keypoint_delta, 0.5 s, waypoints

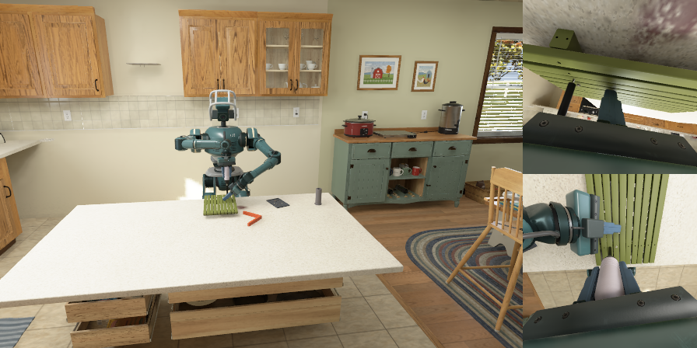R -225 618 2039, 0 100 -1, -95 0 -32, 33. L -236 757 1978, -74 67 0, 1 1 -100, 0. Base. Camera 1568, 0 29 96, 100 0 0

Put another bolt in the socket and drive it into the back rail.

R498499497471499492531500512 L500500500
